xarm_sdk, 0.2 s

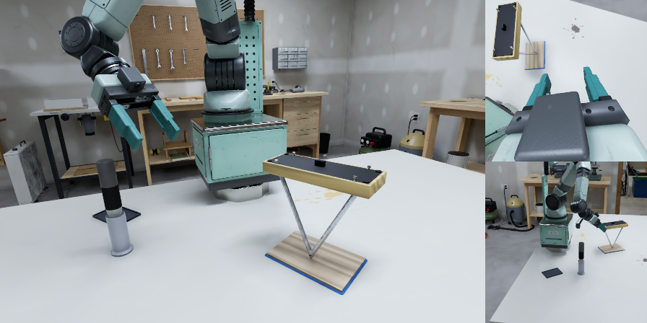R 330 -254 279, 58 40 -71, 57 -82 0, 66. Camera 816 -258 370, -91 30 -30, 33 94 -4
arm.set_servo_cartesian([329.8, -254.3, 279.0, -179.7, -45.1, 34.5])
arm.set_gripper_position(598)

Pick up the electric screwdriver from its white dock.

arm.set_servo_cartesian([301.8, -298.2, 276.8, -180.2, -31.5, 32.3])
